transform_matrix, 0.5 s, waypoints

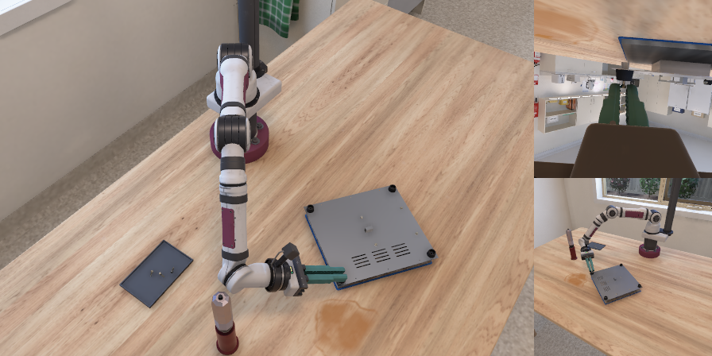R 471 -208 60, 61 72 -33, -77 64 0, 6. Camera 638 -694 986, -39 50 -77, 78 62 1
matrix: -0.209 -0.766 0.608 0.471 -0.256 0.643 0.722 -0.208 -0.944 -0.005 -0.331 0.060; gripper: 0.006

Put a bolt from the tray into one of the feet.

matrix: -0.209 -0.765 0.608 0.471 -0.257 0.643 0.721 -0.208 -0.944 -0.005 -0.331 0.057; gripper: 0.000
